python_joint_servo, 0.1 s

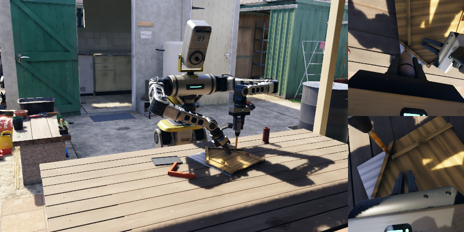R joints 82 22 -109 100 -94 36 -13, 388 71 35, 0 58 -81, 100 0 0, 11. L joints 92 47 -90 123 -87 90 76, 356 148 156, 0 -1 -100, 0 -100 1, 32. Torso joints 358. Base. Camera 1786 -891 666, -88 40 -25, 41 91 3
right.servo_j([1.429, 0.378, -1.894, 1.750, -1.638, 0.621, -0.229])
right.gripper.move(0.011)
left.servo_j([1.610, 0.812, -1.568, 2.141, -1.526, 1.578, 1.326])
left.gripper.move(0.032)
torso.move(0.358)
base.move(0.000, 0.000, 0.000)

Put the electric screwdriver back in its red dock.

right.servo_j([1.428, 0.376, -1.895, 1.746, -1.635, 0.623, -0.232])
left.servo_j([1.613, 0.816, -1.566, 2.144, -1.526, 1.582, 1.327])
left.gripper.move(0.022)
